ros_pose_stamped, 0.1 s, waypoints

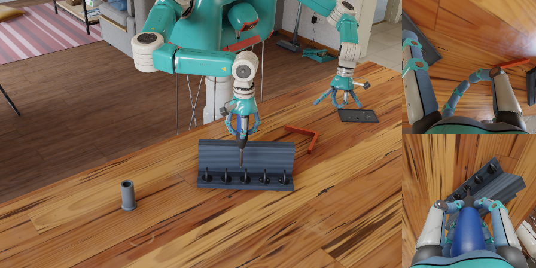R 480 -390 970, 0 1 -100, -75 66 1, 28, tips 0 -20 123, 20 0 122, 0 21 123, -22 0 122. L 482 154 845, 8 -24 -97, 86 -48 19, 4, tips 0 9 111, 96 0 108, 0 -9 111, -96 0 109. Base. Camera 1241 -1269 1702, -62 57 -54, 68 73 0
right_pose: {position: {x: 0.4802, y: -0.3904, z: 0.9701}, orientation: {x: -0.410, y: 0.912, z: 0.005, w: 0.002}}
right_gripper: {position: 0.0280}
right_thumb: {thumb_x: 0.0000, thumb_y: -0.0202, thumb_z: 0.1230}
right_index: {index_x: 0.0199, index_y: 0.0000, index_z: 0.1225}
right_middle: {middle_x: 0.0000, middle_y: 0.0211, middle_z: 0.1227}
right_ring: {ring_x: -0.0215, ring_y: 0.0000, ring_z: 0.1221}
left_pose: {position: {x: 0.4817, y: 0.1543, z: 0.8446}, orientation: {x: 0.859, y: 0.497, z: -0.023, w: 0.124}}
left_gripper: {position: 0.0044}
left_thumb: {thumb_x: 0.0000, thumb_y: 0.0091, thumb_z: 0.1113}
left_index: {index_x: 0.0963, index_y: 0.0000, index_z: 0.1085}
left_middle: {middle_x: 0.0000, middle_y: -0.0087, middle_z: 0.1111}
left_ring: {ring_x: -0.0960, ring_y: 0.0000, ring_z: 0.1087}
base: {forward: 0.0000, left: 0.0000, turn_left: 0.000}

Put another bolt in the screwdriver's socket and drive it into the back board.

right_pose: {position: {x: 0.4767, y: -0.3825, z: 0.9401}, orientation: {x: -0.410, y: 0.912, z: 0.001, w: 0.003}}
right_gripper: {position: 0.0132}
right_thumb: {thumb_x: 0.0010, thumb_y: 0.0118, thumb_z: 0.1010}
right_index: {index_x: -0.0211, index_y: 0.0020, index_z: 0.0884}
right_middle: {middle_x: 0.0020, middle_y: -0.0209, middle_z: 0.0877}
right_ring: {ring_x: 0.0185, ring_y: 0.0020, ring_z: 0.0901}
left_pose: {position: {x: 0.5036, y: 0.2077, z: 0.8287}, orientation: {x: 0.707, y: 0.706, z: -0.020, w: 0.047}}
left_gripper: {position: 0.0046}
left_thumb: {thumb_x: 0.0000, thumb_y: 0.0085, thumb_z: 0.1118}
left_index: {index_x: 0.0955, index_y: 0.0000, index_z: 0.1086}
left_middle: {middle_x: 0.0000, middle_y: -0.0090, middle_z: 0.1113}
left_ring: {ring_x: -0.0952, ring_y: 0.0000, ring_z: 0.1087}
base: {forward: 0.0001, left: 0.0000, turn_left: 0.000}
